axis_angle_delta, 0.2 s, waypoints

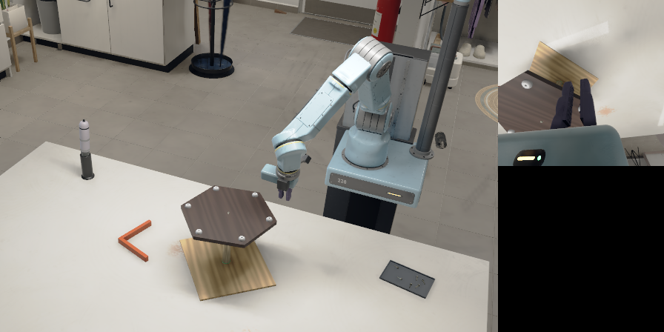R 497 -160 238, -15 1 -99, 8 100 0, 12. Base. Camera 1855 178 1266, -79 -27 -56, -36 93 6

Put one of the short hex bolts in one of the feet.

position: 0.3 5.1 0.0; rotation: 0.00 0.68 0.73 7.7
